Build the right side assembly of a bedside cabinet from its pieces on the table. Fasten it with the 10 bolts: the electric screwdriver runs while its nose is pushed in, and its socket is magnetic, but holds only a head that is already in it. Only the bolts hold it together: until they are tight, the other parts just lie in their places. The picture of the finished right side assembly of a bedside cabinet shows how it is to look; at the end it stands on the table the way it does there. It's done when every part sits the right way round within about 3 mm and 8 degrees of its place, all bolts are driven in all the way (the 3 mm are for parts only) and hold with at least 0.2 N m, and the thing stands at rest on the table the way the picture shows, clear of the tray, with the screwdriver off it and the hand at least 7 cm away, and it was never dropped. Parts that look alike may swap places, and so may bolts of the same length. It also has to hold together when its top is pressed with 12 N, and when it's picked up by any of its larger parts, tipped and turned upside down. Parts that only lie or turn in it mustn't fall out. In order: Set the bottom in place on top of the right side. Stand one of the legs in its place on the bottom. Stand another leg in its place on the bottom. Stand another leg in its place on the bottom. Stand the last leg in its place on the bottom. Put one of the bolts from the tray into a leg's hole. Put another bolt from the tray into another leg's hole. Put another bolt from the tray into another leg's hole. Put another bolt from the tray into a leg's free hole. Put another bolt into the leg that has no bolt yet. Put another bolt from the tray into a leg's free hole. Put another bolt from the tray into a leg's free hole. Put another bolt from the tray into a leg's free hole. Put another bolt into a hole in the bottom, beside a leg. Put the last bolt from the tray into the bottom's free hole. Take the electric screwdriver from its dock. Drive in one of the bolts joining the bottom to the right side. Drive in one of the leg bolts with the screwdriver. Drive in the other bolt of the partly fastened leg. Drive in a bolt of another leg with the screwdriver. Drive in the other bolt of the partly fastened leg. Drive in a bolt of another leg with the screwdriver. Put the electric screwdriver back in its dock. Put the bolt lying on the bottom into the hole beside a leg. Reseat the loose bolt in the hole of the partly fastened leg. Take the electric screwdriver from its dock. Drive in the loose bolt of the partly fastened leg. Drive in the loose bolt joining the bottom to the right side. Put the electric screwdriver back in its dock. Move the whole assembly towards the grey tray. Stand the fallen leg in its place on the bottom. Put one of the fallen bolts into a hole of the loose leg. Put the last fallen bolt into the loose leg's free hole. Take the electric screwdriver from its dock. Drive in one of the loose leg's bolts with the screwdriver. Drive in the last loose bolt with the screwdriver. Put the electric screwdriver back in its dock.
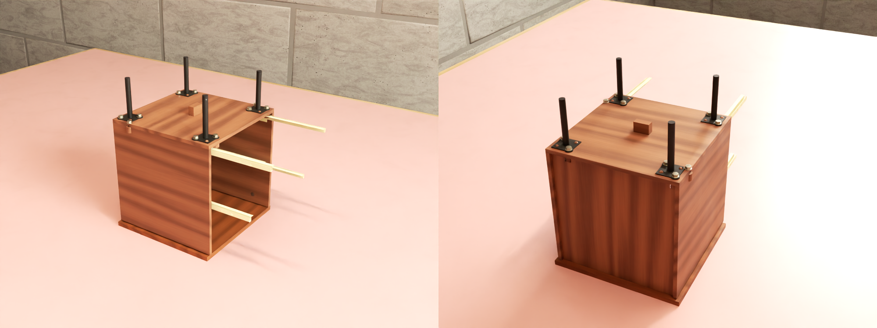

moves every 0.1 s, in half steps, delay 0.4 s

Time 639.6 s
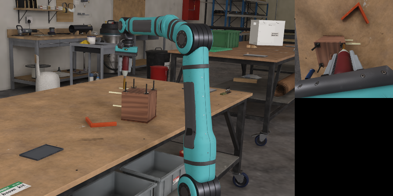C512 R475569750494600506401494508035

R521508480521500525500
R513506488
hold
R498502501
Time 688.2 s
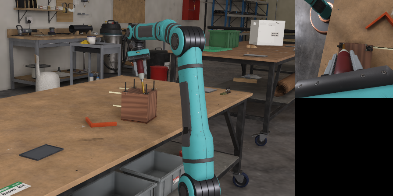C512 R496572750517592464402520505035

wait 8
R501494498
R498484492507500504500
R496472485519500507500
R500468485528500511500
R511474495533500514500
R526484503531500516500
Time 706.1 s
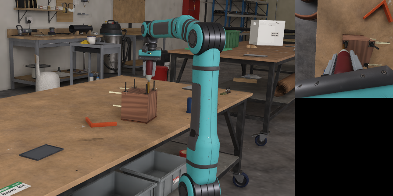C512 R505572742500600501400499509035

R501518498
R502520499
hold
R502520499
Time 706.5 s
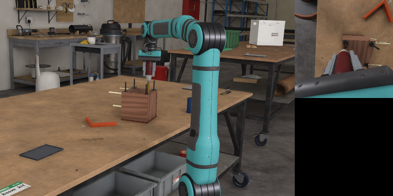C512 R505572742500600501400500509035

hold
hold
hold
hold
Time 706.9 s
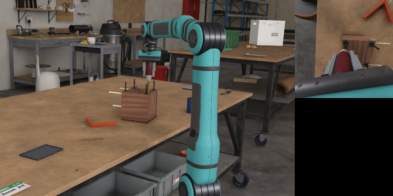C512 R505572742500600501400500509035

hold
hold
hold
hold
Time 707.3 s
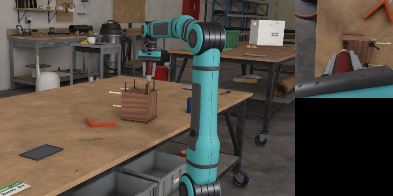C512 R505573742500600501400500509035

hold
hold
hold
hold
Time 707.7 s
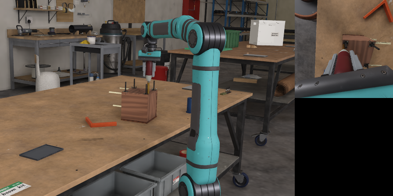C512 R505573742500600501400500508035

hold
hold
hold
hold
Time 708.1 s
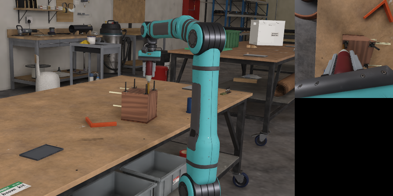C512 R505573742500600501400500509035

hold
hold
hold
hold
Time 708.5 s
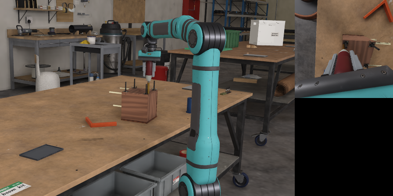C512 R505573742500600501400500509035

hold
R502514499
R502504499
R502496501
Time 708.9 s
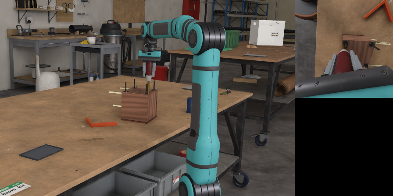C512 R505573742500600501400500509035

R503494503496500499500
R506496507492500502500
R508500512486500504500
R509502516483500507500
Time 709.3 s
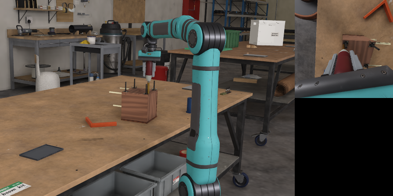C512 R505573742500600501400500509035

R509502518481500507500
R510502520479500506500
R511502518479500508500
R511502518479500508500
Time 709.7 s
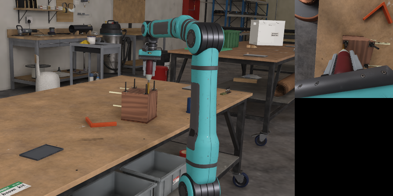C512 R505572744498600495400499509035

R511504516481500507500
R510504514481500505500
R508504512483500505500
R507504511485500504500
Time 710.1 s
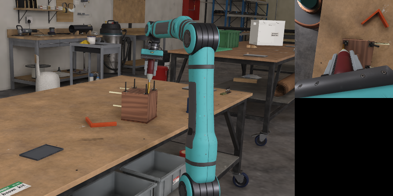C512 R507572747493598481401495509035

R504500507488500503500
R504496505492498502500
R504490501
R504486501
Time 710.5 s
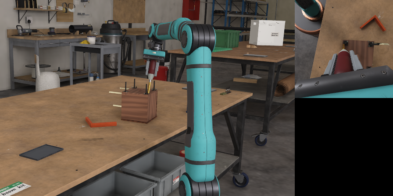C512 R508573750488594468401490510035

R504486499
hold
R501494498
hold
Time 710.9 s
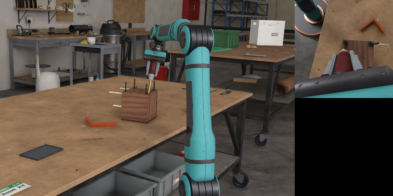C512 R508573751486592462401489511035

hold
hold
hold
hold
hold
